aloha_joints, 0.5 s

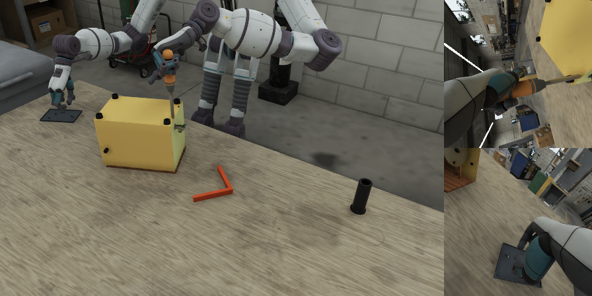R joints 26 29 0 100 34 -71 -7, 682 -378 52, 0 0 -100, 98 20 0, 4, tips 24 41 133, 27 76 135, 9 54 93. L joints 59 48 -42 118 14 -63 -19, 786 250 363, 72 51 -47, -60 80 -3, 0, tips 85 -117 98, 31 -39 88, 7 -40 74. Torso joints 523. Base. Camera 1609 871 856, -71 -39 -58, -48 88 0
[1.022, 0.831, -0.730, 2.064, 0.250, -1.098, -0.331, 0.00, 0.085, -0.117, 0.098, 0.031, -0.039, 0.088, 0.007, -0.040, 0.074, 0.453, 0.499, 0.003, 1.743, 0.592, -1.244, -0.120, 0.03, 0.024, 0.041, 0.133, 0.027, 0.076, 0.135, 0.009, 0.054, 0.093, 0.523, 0.000, 0.000, 0.000]

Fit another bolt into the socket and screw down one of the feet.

[1.024, 0.828, -0.731, 2.059, 0.257, -1.100, -0.331, 0.00, 0.084, -0.118, 0.099, 0.032, -0.040, 0.081, 0.007, -0.046, 0.069, 0.454, 0.499, 0.002, 1.743, 0.591, -1.244, -0.121, 0.03, 0.024, 0.041, 0.134, 0.027, 0.076, 0.135, 0.009, 0.054, 0.093, 0.523, 0.000, 0.000, 0.000]
